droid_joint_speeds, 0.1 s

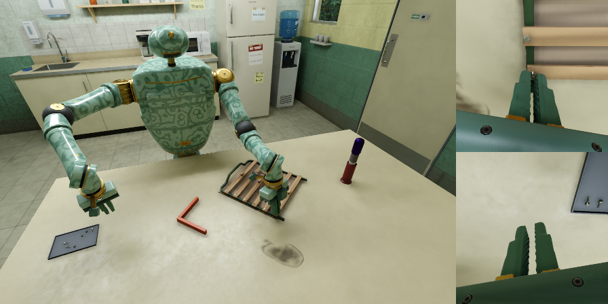R joints 106 40 -117 73 -102 98 -23, 542 -314 85, -26 -1 -97, 35 -93 -9, 9. L joints 66 7 -8 46 41 -111 65, 682 291 40, 16 10 -98, -46 89 1, 6. Torso joints 258. Base. Camera 1193 -9 692, -81 19 -55, 25 97 -3

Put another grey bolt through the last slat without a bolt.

[0.00, 0.00, 0.00, 0.01, 0.00, 0.00, 0.00, 0.91, 0.00, 0.00, 0.00, 0.01, 0.00, -0.01, 0.00, 0.95, 0.000, 0.000, 0.000, 0.00]
